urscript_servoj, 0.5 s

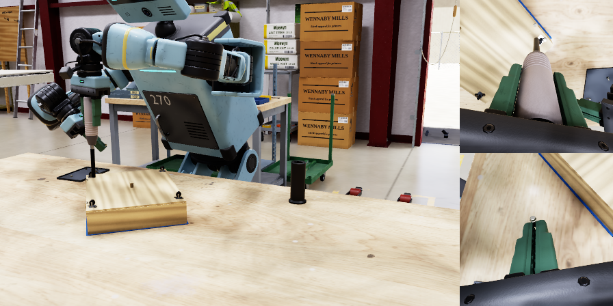R joints 83 28 -57 106 98 -83 127, 407 -11 875, -35 61 -72, 87 50 0, 2. L joints 125 27 -84 97 97 -96 70, 508 93 978, 1 -4 -100, -1 -100 4, 34. Torso joints 372. Base. Camera 1254 1145 1168, -77 -60 -22, -61 79 -1
servoj([1.4493, 0.4963, -0.9982, 1.8521, 1.7051, -1.4488, 2.2235]) # right
rq_move(251) # right
servoj([2.1897, 0.4776, -1.4607, 1.6951, 1.6917, -1.6703, 1.2251]) # left
rq_move(177) # left
set_torso([0.372])
set_base([0.000, 0.000, 0.0000])

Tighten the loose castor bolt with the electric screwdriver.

servoj([1.4496, 0.4963, -0.9987, 1.8553, 1.7039, -1.4483, 2.2265]) # right
rq_move(255) # right
servoj([2.1856, 0.5115, -1.4416, 1.7263, 1.6983, -1.6576, 1.2233]) # left
rq_move(254) # left
set_base([0.000, 0.000, 0.0002])
